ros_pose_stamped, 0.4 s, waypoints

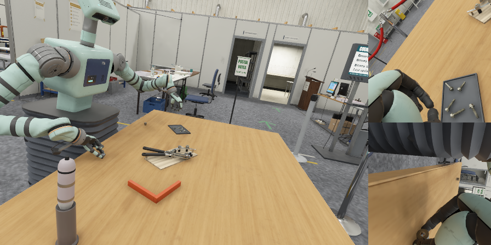R 292 -231 11, 69 16 -71, -24 97 0, 5, tips 13 25 105, 13 50 106, 6 37 56. L 463 300 112, 0 0 -100, -97 25 0, 0, tips 15 -32 90, 15 -47 91, 6 -37 62. Base. Camera 739 -945 449, -16 94 -30, 97 21 14
right_pose: {position: {x: 0.2917, y: -0.2309, z: 0.0114}, orientation: {x: -0.110, y: 0.918, z: 0.044, w: 0.378}}
right_gripper: {position: 0.0054}
right_thumb: {thumb_x: 0.0130, thumb_y: 0.0255, thumb_z: 0.1049}
right_index: {index_x: 0.0132, index_y: 0.0497, index_z: 0.1061}
right_middle: {middle_x: 0.0056, middle_y: 0.0373, middle_z: 0.0556}
left_pose: {position: {x: 0.4628, y: 0.3004, z: 0.1124}, orientation: {x: 0.612, y: -0.791, z: 0.000, w: 0.001}}
left_gripper: {position: 0.0000}
left_thumb: {thumb_x: 0.0150, thumb_y: -0.0317, thumb_z: 0.0903}
left_index: {index_x: 0.0155, index_y: -0.0472, index_z: 0.0914}
left_middle: {middle_x: 0.0056, middle_y: -0.0369, middle_z: 0.0621}
base: {forward: 0.0000, left: 0.0000, turn_left: 0.000}

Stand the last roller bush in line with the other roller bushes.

right_pose: {position: {x: 0.2919, y: -0.2315, z: 0.0199}, orientation: {x: -0.106, y: 0.926, z: 0.042, w: 0.361}}
right_gripper: {position: 0.0000}
right_thumb: {thumb_x: 0.0134, thumb_y: 0.0328, thumb_z: 0.1030}
right_index: {index_x: 0.0144, index_y: 0.0421, index_z: 0.1039}
right_middle: {middle_x: 0.0056, middle_y: 0.0372, middle_z: 0.0554}
left_pose: {position: {x: 0.4627, y: 0.3002, z: 0.1126}, orientation: {x: 0.612, y: -0.791, z: 0.000, w: 0.001}}
left_thumb: {thumb_x: 0.0147, thumb_y: -0.0313, thumb_z: 0.0909}
left_index: {index_x: 0.0155, index_y: -0.0472, index_z: 0.0915}
left_middle: {middle_x: 0.0056, middle_y: -0.0369, middle_z: 0.0623}
base: {forward: 0.0000, left: 0.0002, turn_left: 0.000}
